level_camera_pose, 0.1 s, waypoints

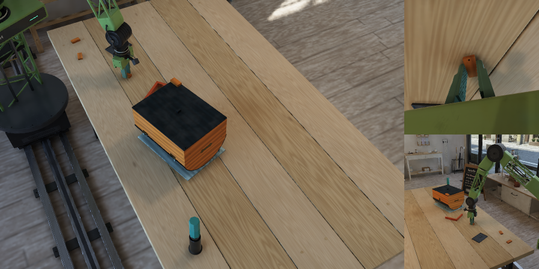R -367 1366 1484, 0 100 0, -38 0 -93, 21. Base. Camera 1368, -1 77 63, 100 1 0
R408841621500600500462500407021 B500500500

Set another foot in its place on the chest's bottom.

R408833621500600500463500407000
